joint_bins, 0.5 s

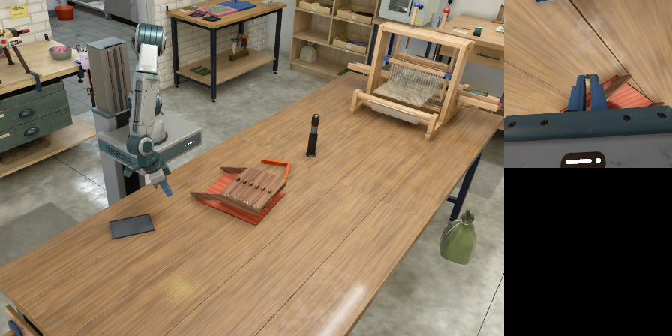R joints 24 27 -21 129 50 42 38, 386 -191 874, 20 30 -93, -82 57 1, 6. Torso joints 506. Base. Camera 1400 -1061 1863, -50 67 -55, 79 62 4

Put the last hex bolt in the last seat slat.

92 127 127 121 83 119 136 0 128 128 128 128
